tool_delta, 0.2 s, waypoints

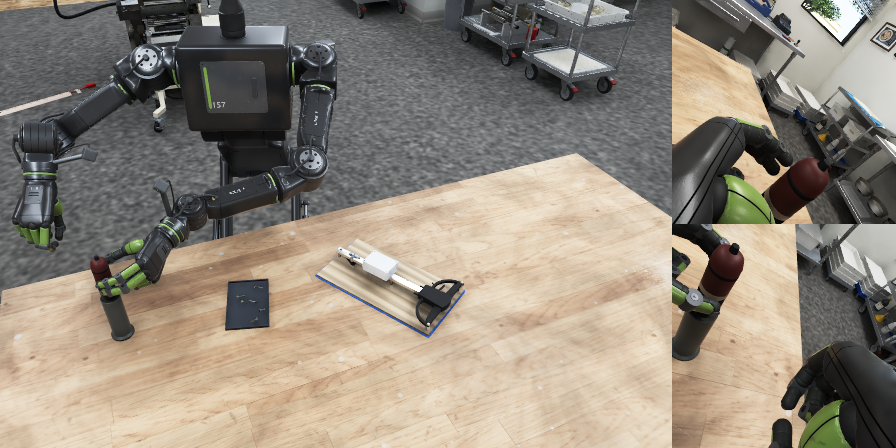R -582 735 856, 0 100 0, 3 0 -100, 2, tips 17 35 106, 18 59 108, 7 43 74, -10 40 66, -21 39 59. L -454 736 767, -90 23 -36, -37 2 93, 56, tips 15 -11 124, 23 -82 125, 6 -82 125, -10 -40 66, -22 -40 59. Base. Camera 907, 0 62 79, 100 -1 0

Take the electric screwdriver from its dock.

R500500501500500500501t500500500i500500500m500500500r500500500l500500500 L499499460500501501501t500500500i500500500m500500500r500500500l501501500 B500500500
